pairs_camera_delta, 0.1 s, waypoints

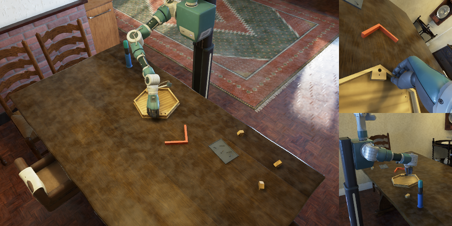R -79 12 1679, 3 71 71, 3 71 -71, 0, tips 16 42 124, 21 54 125, 4 54 125, -12 53 122, -28 52 109. Base. Camera 2011, -2 -69 -72

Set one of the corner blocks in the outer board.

position x=+1 y=+2 z=+2 rotation rx=-0.1 ry=+0.2 rz=+0.0 thumb thumb_x=+1 thumb_y=+11 thumb_z=-5 index index_x=-1 index_y=-6 index_z=-2 middle middle_x=+0 middle_y=-2 middle_z=-1 ring ring_x=+0 ring_y=-2 ring_z=-1 little little_x=+0 little_y=+0 little_z=+0 | base forward=+0 left=+0 turn_left=+0.0
